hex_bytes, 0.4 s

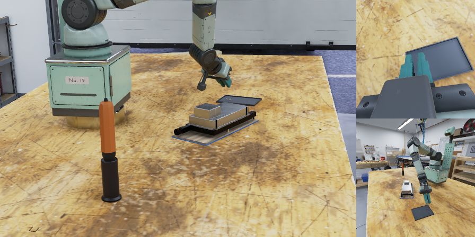R 168 499 2033, 41 63 65, 84 0 -54, 12. Camera 570, -1 30 95, 100 2 0

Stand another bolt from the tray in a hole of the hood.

82D80B7D67F67A587AE0A
